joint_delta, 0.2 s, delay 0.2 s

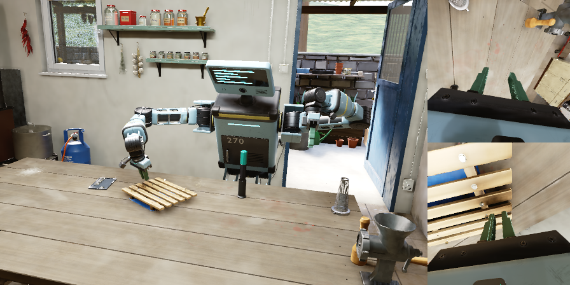R joints 124 66 -106 89 -76 97 48, 439 -446 79, -39 6 -92, -41 -90 11, 14. L joints 152 71 -91 123 -85 93 143, 458 331 328, 42 0 -91, 91 0 42, 44. Torso joints 365. Base. Camera 1877 246 691, -94 -22 -26, -24 97 3

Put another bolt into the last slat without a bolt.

R522570500569380465618500 B500500500
